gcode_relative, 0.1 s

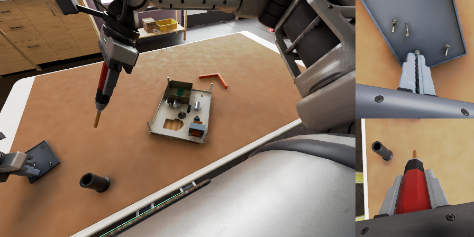R 418 28 1036, -5 58 -81, 100 9 0, 31. L 416 394 777, 0 0 -100, -21 -98 0, 2. Base. Head -25 54. Camera 107 -31 1247, 53 -25 -81, -42 -91 0

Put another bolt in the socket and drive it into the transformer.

T1 G91 G1 X0.0 Y0.0 Z0.0 A0.0 B0.0 C0.0 S0.3
T2 G91 G1 X-1.0 Y-6.1 Z7.2 A-0.8 B-0.7 C-2.0 S0.0
